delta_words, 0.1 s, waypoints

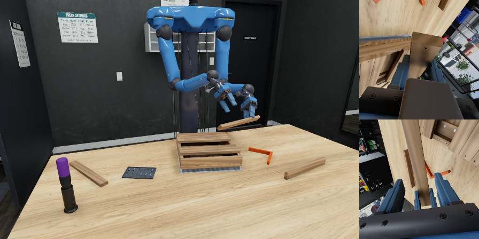R 286 289 1166, 39 71 -59, -39 71 59, 58. L 398 353 1163, -15 58 -80, 39 -71 -59, 37. Base. Camera 1317, 0 30 95, 100 1 0

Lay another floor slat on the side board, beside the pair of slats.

R right 20 down 35 near 30 tipaway 1 L up 1 away 1 tipaway 0 close 37 B500500500
